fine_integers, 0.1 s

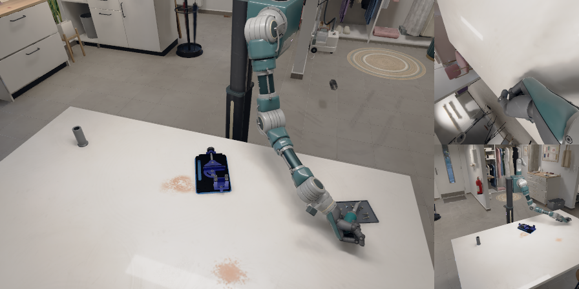R 637 -481 82, 98 8 19, 20 -34 -92, 0, tips 36 65 102, 20 39 67, 5 36 69, -9 30 67, -22 30 68. Base. Camera 486 -1130 886, -40 63 -66, 84 54 0
63666,-48090,8192,-13279,8365,-15150,0,3607,6527,10162,2004,3892,6683,514,3566,6948,-912,3020,6732,-2237,3033,6802,0,0,0

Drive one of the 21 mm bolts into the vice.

60855,-48394,8191,-12844,9674,-16417,0,3452,6706,10045,1961,4474,5827,454,4167,5446,-920,3997,4666,-2310,4049,4512,2,2,5
